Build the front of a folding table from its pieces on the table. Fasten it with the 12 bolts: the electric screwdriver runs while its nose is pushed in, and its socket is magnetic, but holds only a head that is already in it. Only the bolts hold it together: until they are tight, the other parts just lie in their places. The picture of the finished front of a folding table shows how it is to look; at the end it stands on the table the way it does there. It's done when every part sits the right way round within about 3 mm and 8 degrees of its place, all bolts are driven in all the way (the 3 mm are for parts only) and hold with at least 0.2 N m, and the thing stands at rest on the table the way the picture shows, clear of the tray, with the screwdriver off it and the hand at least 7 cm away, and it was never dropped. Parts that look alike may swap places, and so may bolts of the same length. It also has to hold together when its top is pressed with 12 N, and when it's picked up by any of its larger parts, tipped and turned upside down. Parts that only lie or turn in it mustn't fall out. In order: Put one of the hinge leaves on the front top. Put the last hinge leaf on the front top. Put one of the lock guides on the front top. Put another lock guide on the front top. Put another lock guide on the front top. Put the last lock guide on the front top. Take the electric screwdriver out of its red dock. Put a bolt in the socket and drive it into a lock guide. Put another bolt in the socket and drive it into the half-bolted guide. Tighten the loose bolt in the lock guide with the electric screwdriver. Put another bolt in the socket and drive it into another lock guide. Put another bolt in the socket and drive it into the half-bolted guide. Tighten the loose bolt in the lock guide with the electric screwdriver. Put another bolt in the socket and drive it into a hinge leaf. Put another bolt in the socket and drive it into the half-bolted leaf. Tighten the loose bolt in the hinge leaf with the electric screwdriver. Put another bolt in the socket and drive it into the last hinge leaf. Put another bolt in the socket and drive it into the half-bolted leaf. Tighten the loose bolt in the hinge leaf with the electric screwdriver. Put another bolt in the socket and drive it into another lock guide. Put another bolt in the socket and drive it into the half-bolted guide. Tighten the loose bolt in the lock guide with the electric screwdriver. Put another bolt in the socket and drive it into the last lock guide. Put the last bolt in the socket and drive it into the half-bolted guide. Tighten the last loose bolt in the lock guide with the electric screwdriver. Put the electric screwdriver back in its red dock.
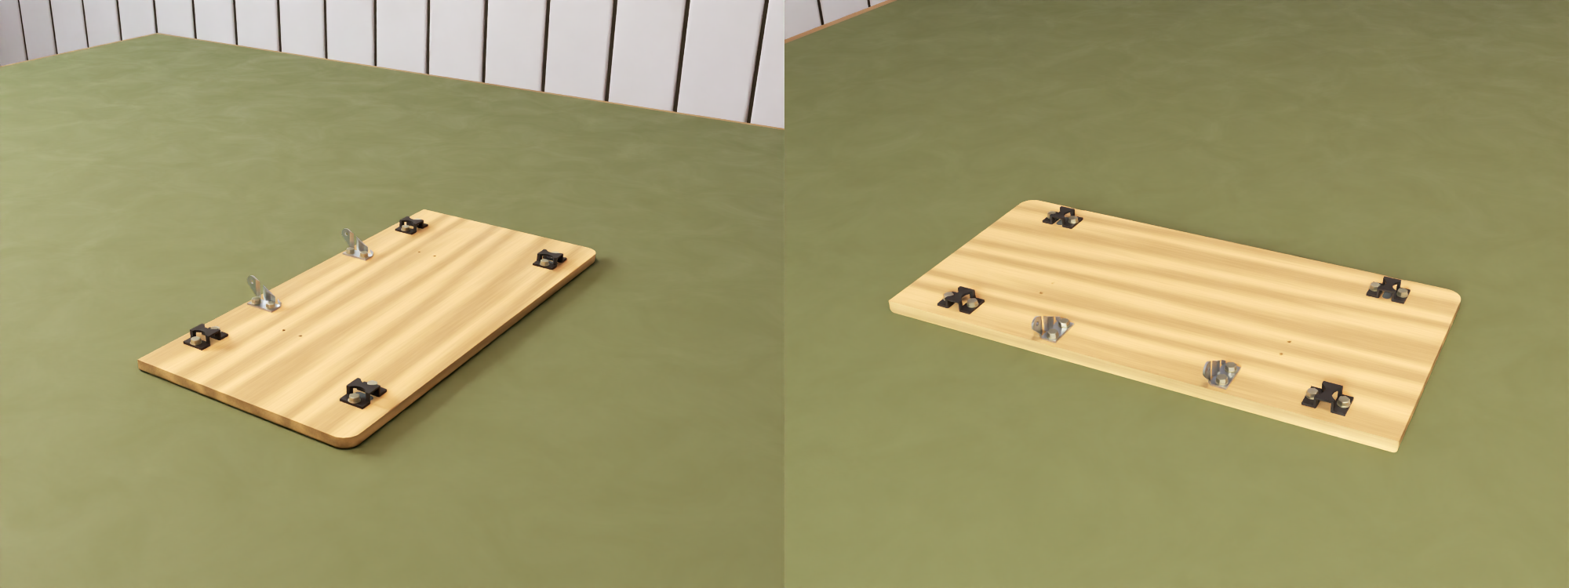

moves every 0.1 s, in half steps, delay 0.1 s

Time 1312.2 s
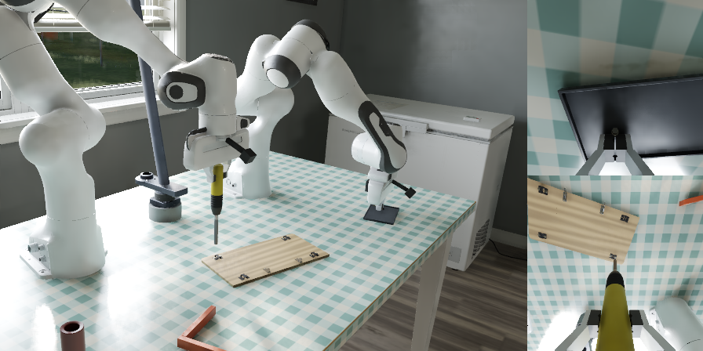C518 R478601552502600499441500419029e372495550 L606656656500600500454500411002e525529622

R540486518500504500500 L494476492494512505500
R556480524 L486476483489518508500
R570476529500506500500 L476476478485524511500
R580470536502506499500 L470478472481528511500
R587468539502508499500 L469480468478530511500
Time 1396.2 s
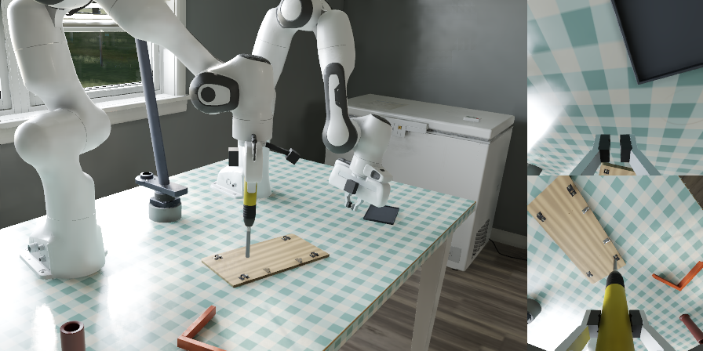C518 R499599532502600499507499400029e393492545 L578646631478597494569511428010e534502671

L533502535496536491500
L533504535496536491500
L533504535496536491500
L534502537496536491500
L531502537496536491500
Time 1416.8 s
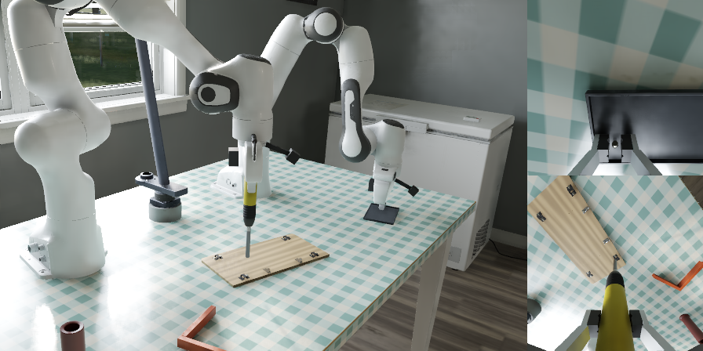C518 R499599532502600499507499400029e393492545 L609656659500600500463500407012e552512683

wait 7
L500498500
L500496500
L498490501
L497484502
L491480504
L482486506
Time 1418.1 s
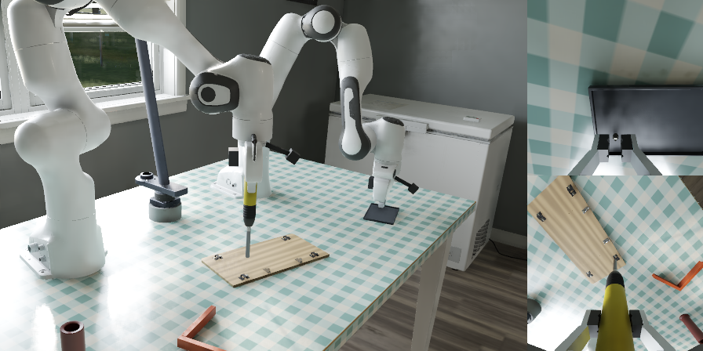C518 R499599532502600499507499400029e393492545 L609653660500600500463500407012e550510683

L477492506500500500496
L483496507
L492498506
L497500502500500500504
hold
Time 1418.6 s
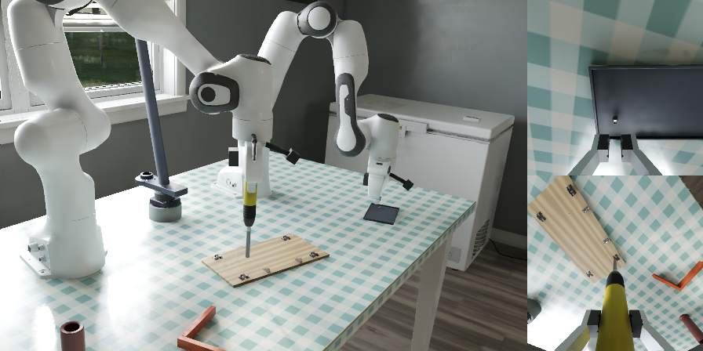C518 R499599532502600499507499400029e393492545 L605652661501600500463500407012e547507684

hold
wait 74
L500502500
L500510500
L500524500
L500526500
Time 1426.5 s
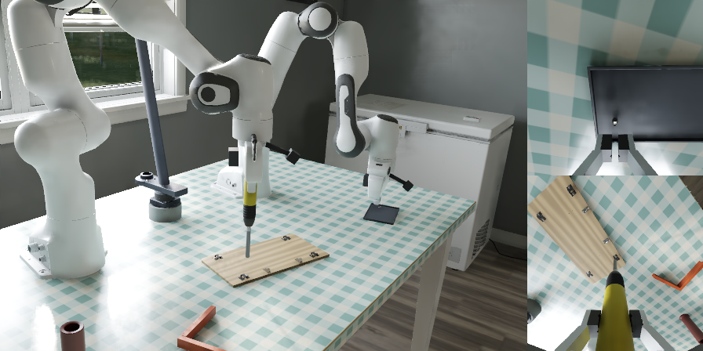C518 R499599532502600499507499400029e393492545 L605653661501600500463501407006e547508684

L500516500
hold
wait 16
L500502500500500500497
hold
hold
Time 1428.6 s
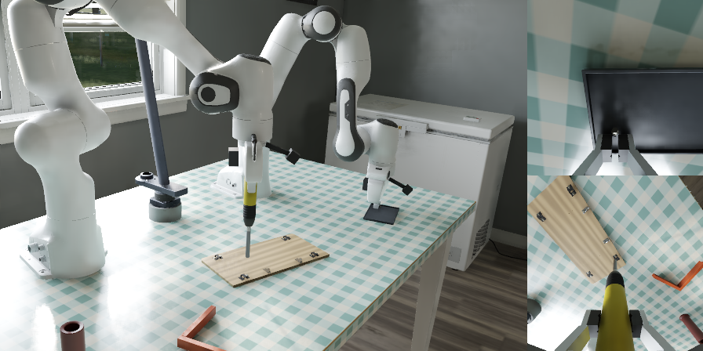C518 R499599532502600499507499400029e393492545 L605656661501600500463501407006e550510683

hold
hold
L500500500500500500497
hold
hold
hold
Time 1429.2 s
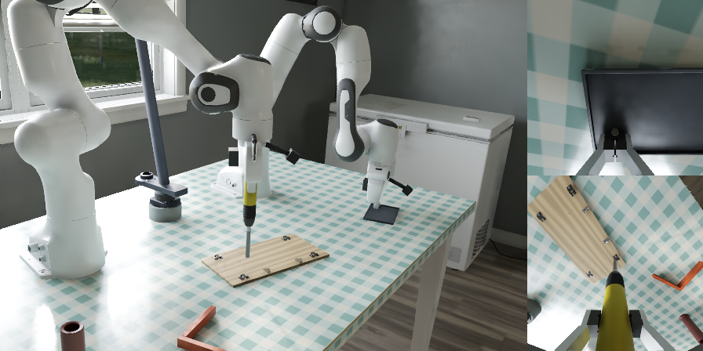C518 R499599532502600499507499400029e393492545 L605656661501600500463501407002e550510683

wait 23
R502498503 L500496500
R507496507500502500500 L500492500
R516492518500506500500 L499486498500496503500
R524488527500510500500 L496482498498492504500
R536482543500514500500 L493480493496484505500
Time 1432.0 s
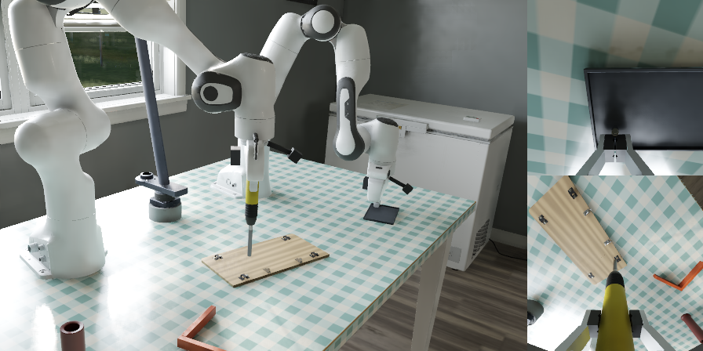C518 R500598533502600499505499400029e394492545 L605655661500600500464500407002e549509684

R548478557502518499500 L488484487496476508500
R559474568502522499500 L483488480497468510500
R565474574502524499500 L484488477498466511500
R568472577500524500500 L480488475497466512500
R569472579502524499500 L479490474498466514500
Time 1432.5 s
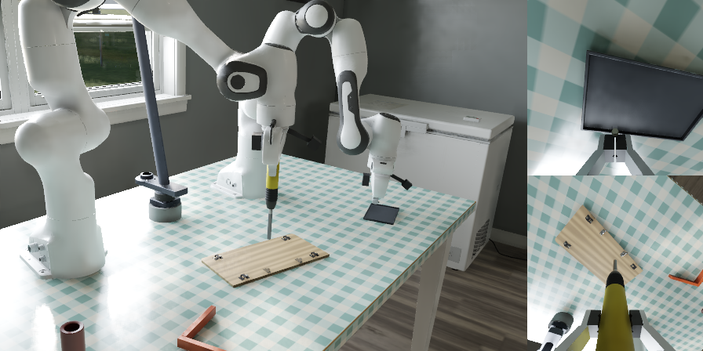C518 R513592549502600499486499401029e403493544 L602650657494600496487496401002e545506684

R570472580502526499500 L477490475499464513500
R568474581502526499500 L480490475499466513500
R560478573502522499500 L480490475499466513500
R550480560502518499500 L480490475501466514500
R537484545502514499500 L480490472501466514500
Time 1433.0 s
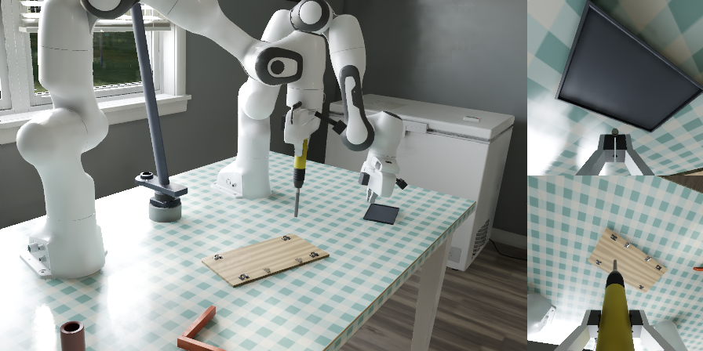C518 R530586569501600499464499407029e419497543 L596648651484598491520495402002e542505683

R525488531502508499500 L481490474501466514500
R514494519502504499500 L481492474502466516500
R507496510502502499500 L481494474503466515500
L479494474503466515500
R503496500 L479494474503468515500
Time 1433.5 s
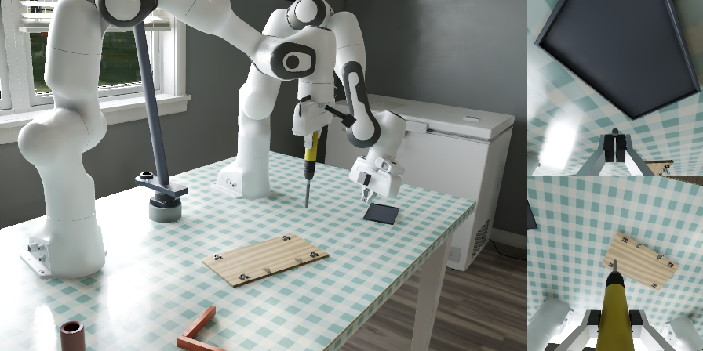C518 R536583577501600500457500410029e426499543 L591646644476596486548500412002e541504681

L480494475504468516500
R500498500500502500500 L480494475506468518500
L480494475506468518500
L480492472507468517500
L480494472507468517500
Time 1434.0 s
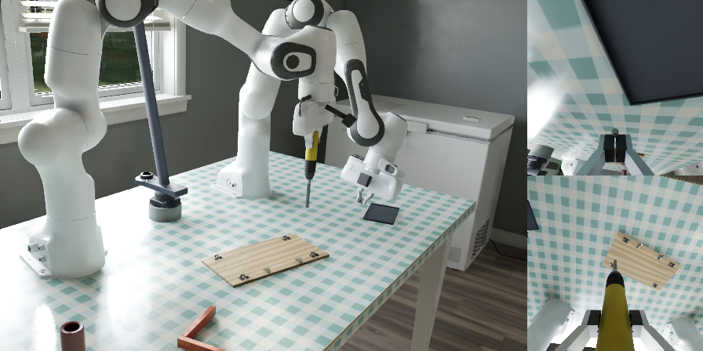C518 R537583578502600500456501410029e426499543 L585644637466592481573514434002e540503679

L479494474507468517500
L477496475508470519500
L479494474508470519500
L480494475508470519500
L480492475508470519500
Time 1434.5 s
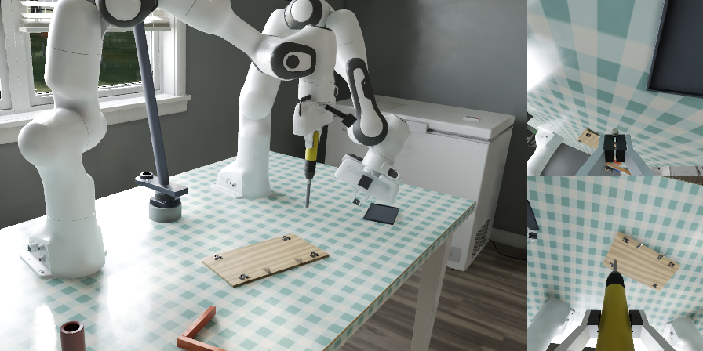C518 R537583578502600500456501410029e426499543 L580643630457587477586531459002e540504677

L480492475511470519500
L481492474511470519500
L481494474512472521500
L479494474512472521500
L479494474512472521500
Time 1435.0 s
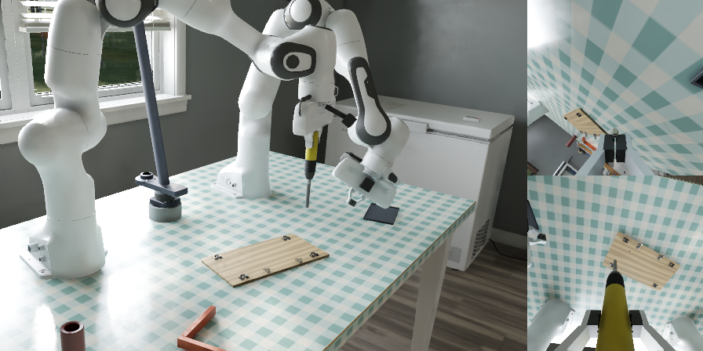C518 R537583578502600500456501410029e426499543 L575641623449581472586550488002e540504675

L481494474512472521500
L480494475512474521500
L479494474515474521500
L479494474515474521500
L480496475515474521500
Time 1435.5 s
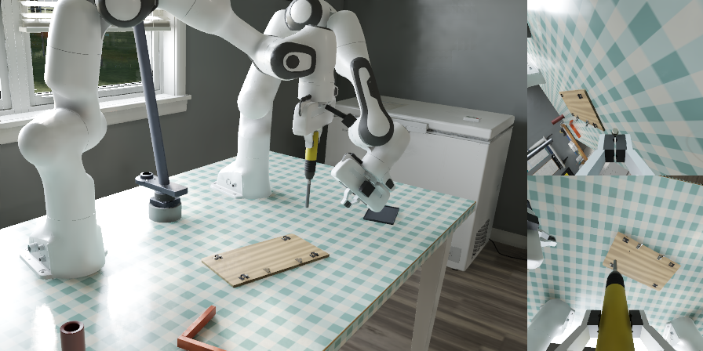C518 R537583578502600500456501410029e426499543 L569639616442575468574565517002e541505673

L480496475515474521500
L479496474516476523500
L480496472516476523500
L479494474516476523500
L479494474518476524500
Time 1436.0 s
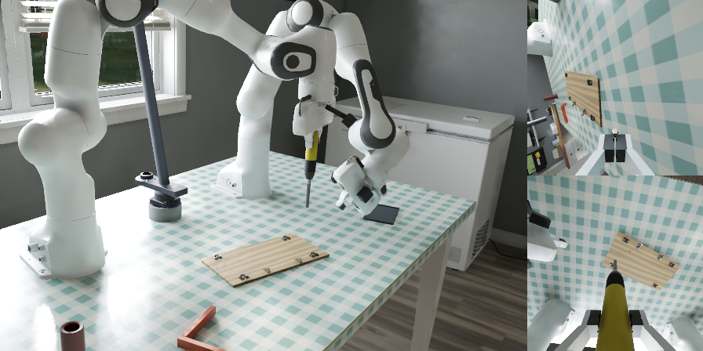C518 R537583578502600500456501410029e426499543 L564638609435567464553573543002e542506671

L480494475518478524500
L480496475518480524500
L480494475519480523500
L479494474519480523500
L480494475519480523500
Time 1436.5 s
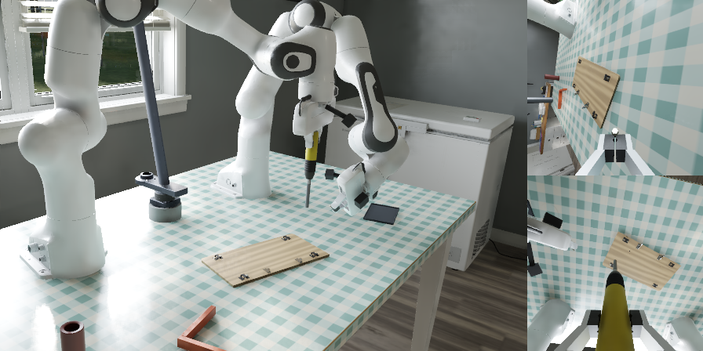C518 R537583578502600500456501410029e426499543 L559637603429559461528574562002e544508668

L480494475520480525500
L480494475520480525500
L479494474520482525500
L479496474520482525500
L479496474520484525500e512510496
